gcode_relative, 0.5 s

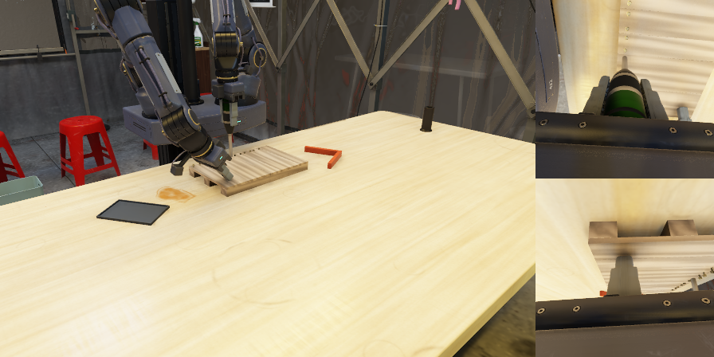R 447 -156 43, -7 61 -79, -99 -12 0, 0. L 293 -46 150, -1 1 -100, 100 2 -1, 38. Base. Camera 1322 -703 477, -72 57 -40, 62 78 0

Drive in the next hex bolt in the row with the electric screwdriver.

T1 G91 G1 X0.0 Y0.0 Z0.0 A0.0 B0.0 C0.0 S0.1
T2 G91 G1 X-0.2 Y-7.6 Z18.2 A0.0 B0.0 C0.0 S27.7
